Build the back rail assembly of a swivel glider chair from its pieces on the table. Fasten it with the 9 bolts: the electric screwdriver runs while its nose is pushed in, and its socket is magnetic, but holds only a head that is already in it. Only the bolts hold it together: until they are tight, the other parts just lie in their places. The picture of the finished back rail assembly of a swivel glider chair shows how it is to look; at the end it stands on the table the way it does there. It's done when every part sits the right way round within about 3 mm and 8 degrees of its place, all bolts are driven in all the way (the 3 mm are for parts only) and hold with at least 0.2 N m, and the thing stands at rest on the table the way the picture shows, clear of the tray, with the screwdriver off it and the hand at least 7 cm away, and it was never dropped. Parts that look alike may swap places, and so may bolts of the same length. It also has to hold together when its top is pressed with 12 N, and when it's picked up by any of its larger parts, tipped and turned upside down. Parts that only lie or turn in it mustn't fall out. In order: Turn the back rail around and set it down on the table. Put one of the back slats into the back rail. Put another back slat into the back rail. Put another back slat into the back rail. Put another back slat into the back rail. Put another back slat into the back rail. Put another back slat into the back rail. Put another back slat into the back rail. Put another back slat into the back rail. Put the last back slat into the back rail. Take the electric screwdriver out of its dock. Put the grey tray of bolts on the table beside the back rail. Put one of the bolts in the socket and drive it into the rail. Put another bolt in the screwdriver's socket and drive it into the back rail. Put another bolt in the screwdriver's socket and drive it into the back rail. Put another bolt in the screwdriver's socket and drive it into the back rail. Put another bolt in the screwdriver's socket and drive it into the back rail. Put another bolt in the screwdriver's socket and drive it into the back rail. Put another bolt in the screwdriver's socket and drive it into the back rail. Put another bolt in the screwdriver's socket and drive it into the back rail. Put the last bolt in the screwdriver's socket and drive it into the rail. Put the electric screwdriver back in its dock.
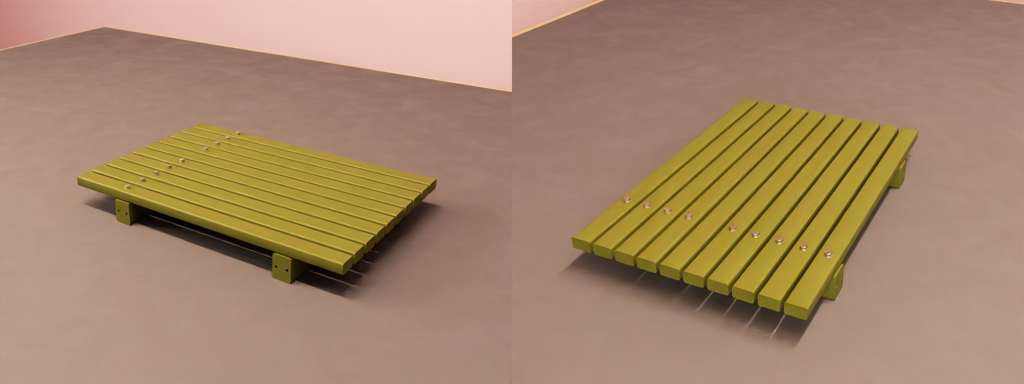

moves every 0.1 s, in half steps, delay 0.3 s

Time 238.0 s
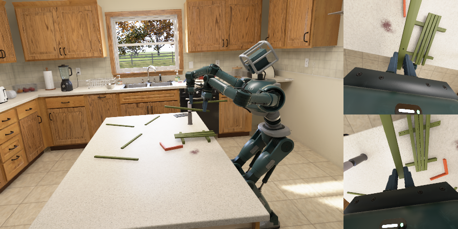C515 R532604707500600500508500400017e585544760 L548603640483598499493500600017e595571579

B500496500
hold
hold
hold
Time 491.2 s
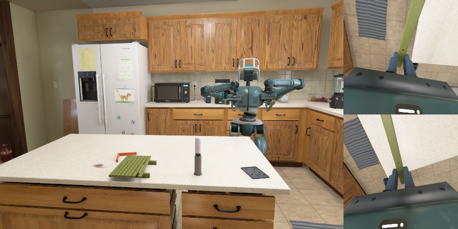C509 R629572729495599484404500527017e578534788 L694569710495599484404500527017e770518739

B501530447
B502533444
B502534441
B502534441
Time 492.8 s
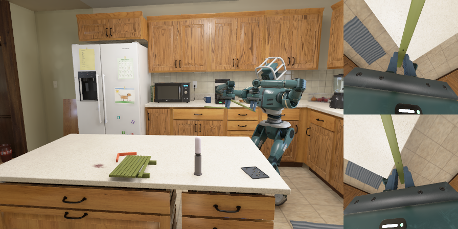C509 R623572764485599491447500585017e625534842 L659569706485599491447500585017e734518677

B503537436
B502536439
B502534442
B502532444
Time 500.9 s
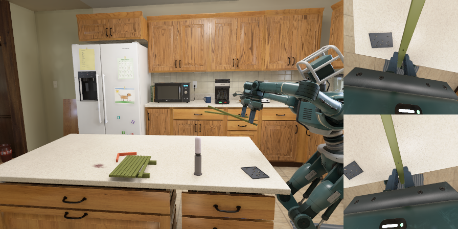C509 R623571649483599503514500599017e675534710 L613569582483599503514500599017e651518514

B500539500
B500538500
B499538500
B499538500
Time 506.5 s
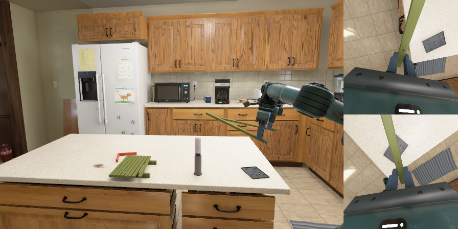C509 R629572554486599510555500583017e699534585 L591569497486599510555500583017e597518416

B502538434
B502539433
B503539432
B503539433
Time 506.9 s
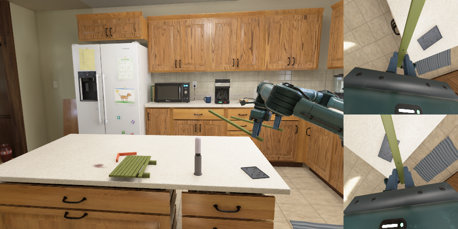C509 R639571555488599512571500570017e714534572 L591569507488599512571500570017e580518426

B502539433
B502538433
B503538433
B503538434
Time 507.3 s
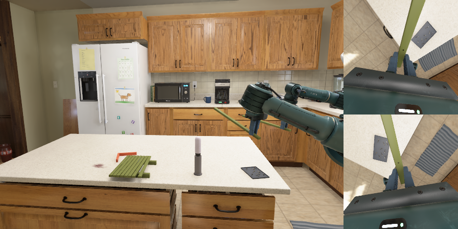C509 R649572554491599515584500554017e726534555 L592569517491599514584500554017e565518440

B502537436
B502536437
B502534440
B502534440
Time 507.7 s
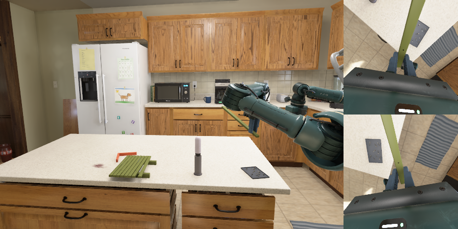C509 R659572551494599516593500536017e734534536 L596569527494599516593500536017e553518457

B501533443
B501531446
B501529450
B502528452
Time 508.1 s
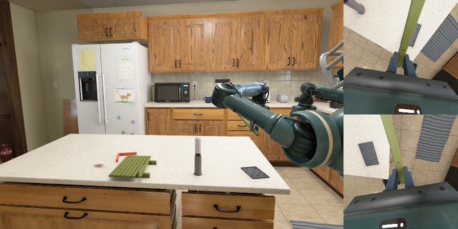C509 R668572547497599517598500517017e739534518 L601569535497599517598500517017e546518474

B501526455
B501523459
B501521463
B501519467
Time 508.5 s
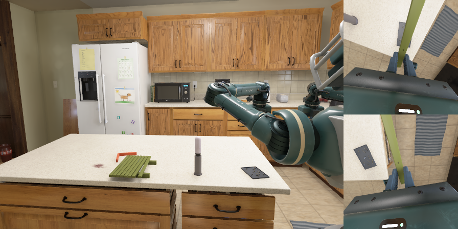C509 R674571542500599517600500502017e739534502 L606569541500599517600500502017e542518490

B500517471
B500514475
B500511480
B500509484
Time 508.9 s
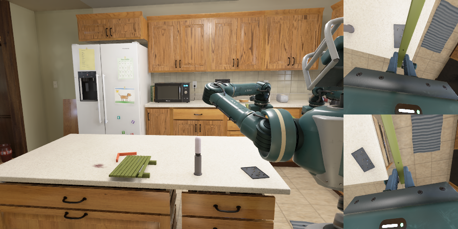C509 R678572538502599517600500491017e738534491 L610569544502599517600500491017e541518501

B500507488
B500504493
hold
hold
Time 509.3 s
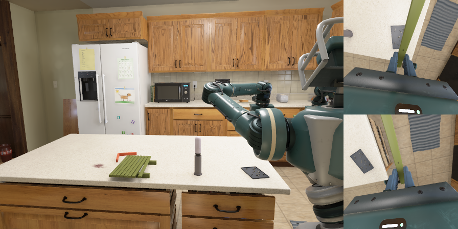C509 R679572535503599517599500485017e737534484 L612569546503599517599500485017e541518508

hold
hold
hold
hold
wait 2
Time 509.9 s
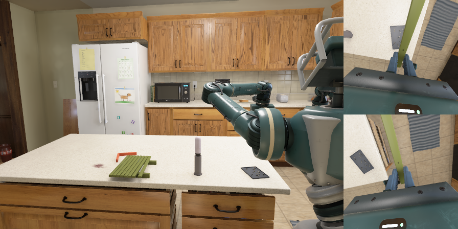C509 R680572535503599517599500484017e737534483 L613569546503599517599500484017e541518509

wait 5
B500501500
B500503500
B500505500
B500506500
B499508500
B499510501
B499512501
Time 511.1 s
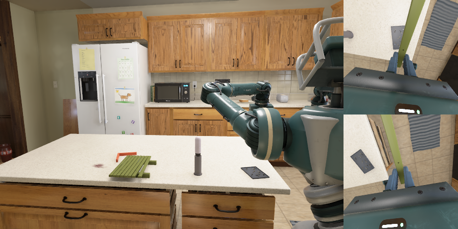C509 R678572535503599517599500484017e736534483 L611569546503599517599500484017e540518509

B500514500
B500516500
B499517501
B499519501
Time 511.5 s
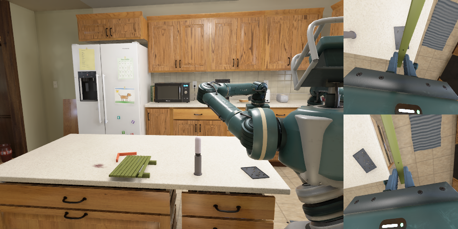C509 R673572536503599517599500485017e731534483 L606569547503599517599500485017e536518509

B499521500
B499522500
B499523501
B499525501
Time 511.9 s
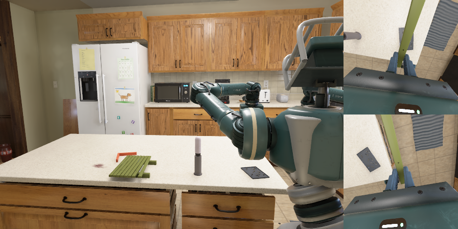C509 R665571537503599517599500485017e724534485 L598569547503599517599500485017e528518510

B498527501
B498528501
B499529501
B499530501
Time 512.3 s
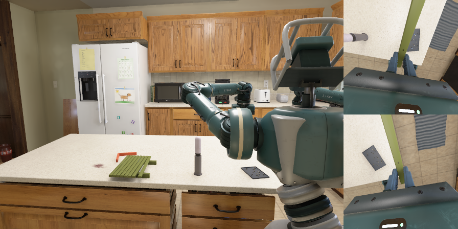C509 R654572538503599517599500485017e713534486 L587569549503599517599500485017e517518511

B498532501
B498533501
B498534501
B499535501
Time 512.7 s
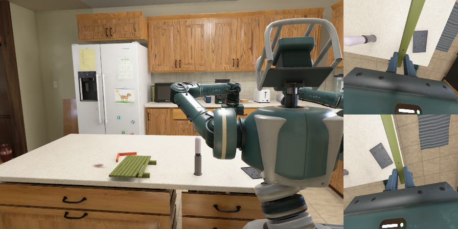C509 R641572540503599517599500485017e700534488 L574569550503599517599500485017e504518512

B499535501
B498537501
B498538501
B498538501
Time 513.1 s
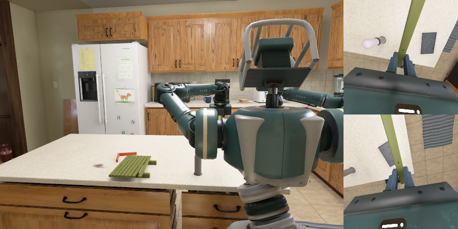C509 R625571542503599517599500486017e685534489 L558569552503599517599500486017e489518513

B498538501
B498539501
B498539502
B498539502
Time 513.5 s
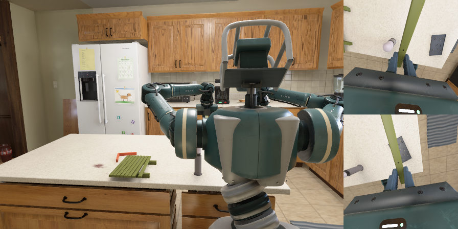C509 R608572543503599517599500486017e668534492 L541569553503599517599500486017e472518515

B498540501
B498540501
B498540501
B498540501
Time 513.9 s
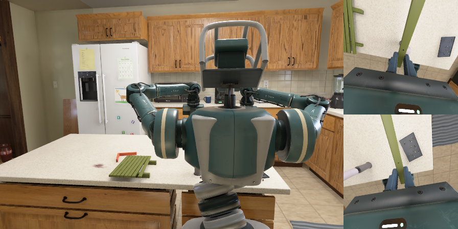C509 R590572545502599517599500486017e651534494 L523569555502599517599500486017e454518516

B498540501
B498539502
B498539501
B498538501
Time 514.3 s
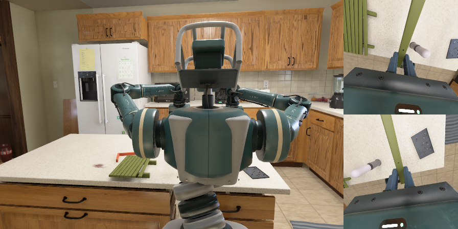C509 R572571547503599517599500487017e632534496 L505569556503599517599500487017e436518517

B498538501
B499538501
B499537501
B498536501
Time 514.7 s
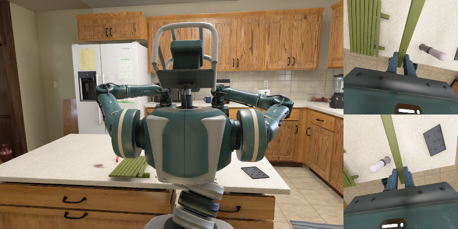C509 R554572549502599517599500487017e615534498 L487569558502599517599500487017e419518519

B498535501
B498535501
B498534501
B498533501
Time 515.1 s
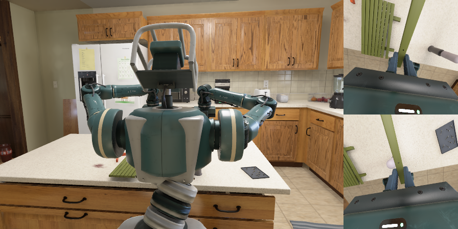C509 R538572550502599517599500487017e598534499 L470569559502599517599500487017e402518520

B499531501
B499530501
B499529501
B498527501
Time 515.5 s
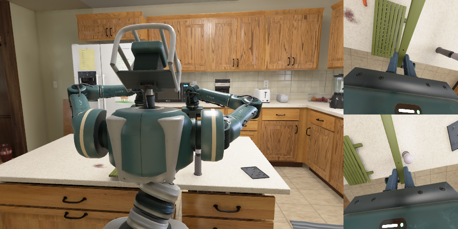C509 R522571552502599517599500488017e583534501 L455569560502599517599500488017e386518521

B498526501
B499525501
B499523501
B499521501
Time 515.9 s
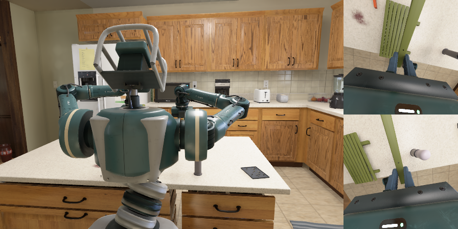C509 R509571553502599517599500488017e570534502 L442569561502599517599500488017e373518522

B499520501
B499519500
B499517500
B500515500
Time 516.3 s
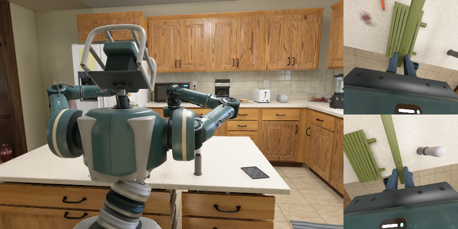C509 R499571554502599517599500488017e559534503 L432569562502599517599500488017e363518522

B500513501
B499511501
B499509500
B500507500
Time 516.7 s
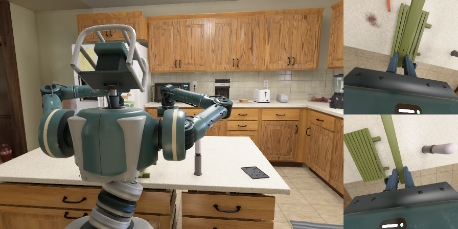C509 R492571554502599517599500488017e552534504 L424569562502599517599500488017e355518523

B500506500
B500504500
hold
hold
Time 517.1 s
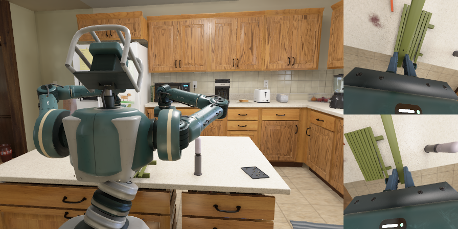C509 R488571555502599517599500488017e547534505 L420569563502599517599500488017e351518523

hold
hold
hold
hold
